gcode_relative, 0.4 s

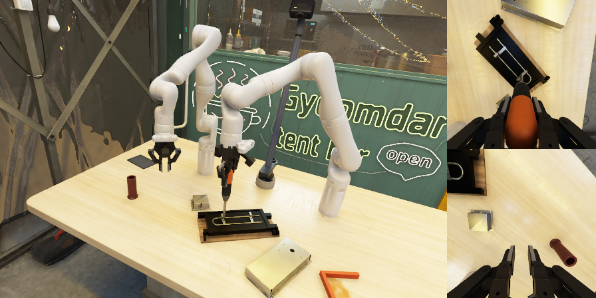R 420 -331 962, 0 0 -100, 63 -77 0, 22. L 413 -52 992, -1 0 -100, 100 -8 -1, 35. Camera 1173 251 1484, -83 -36 -42, -43 90 8

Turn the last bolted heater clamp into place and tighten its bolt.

T2 G91 G1 X0.5 Y-1.1 Z-2.8 A0.0 B0.0 C0.0 S25.3
